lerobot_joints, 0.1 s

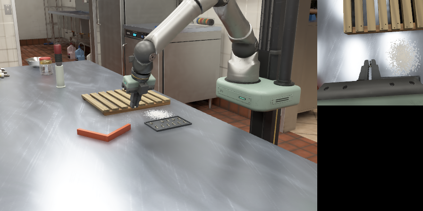R joints -29 48 -22 83 -8 55 -75, 628 65 66, 2 -39 -92, -100 -4 0, 6. Torso joints 446. Base. Camera 1164 1214 455, -46 -83 -30, -87 49 0
{"j1.pos": -28.5, "j2.pos": 48.4, "j3.pos": -21.9, "j4.pos": 83.2, "j5.pos": -7.7, "j6.pos": 55.1, "j7.pos": -74.7, "grip.pos": 5, "t1.pos": 446.1, "forward.pos": 0.0, "left.pos": 0.0, "turn_left.pos": 0.0}

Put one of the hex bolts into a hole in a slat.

{"j1.pos": -19.3, "j2.pos": 47.4, "j3.pos": -16.7, "j4.pos": 81.0, "j5.pos": -2.3, "j6.pos": 54.0, "j7.pos": -82.7, "grip.pos": 0, "t1.pos": 446.1, "forward.pos": 0.0, "left.pos": 0.1, "turn_left.pos": 0.0}
